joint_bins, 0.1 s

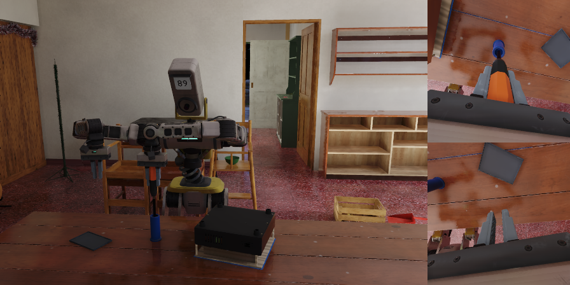R joints 126 80 -110 118 -77 101 31, 344 -353 256, 0 0 -100, 12 -99 0, 13. L joints 106 -5 -93 79 -73 89 83, 387 -106 245, 0 0 -100, -1 -100 0, 27. Torso joints 378. Base. Camera 1741 262 702, -97 -9 -21, -9 100 -1

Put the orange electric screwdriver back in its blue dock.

128 128 128 128 128 128 128 31 123 128 123 130 124 123 129 17 128 128 128 128
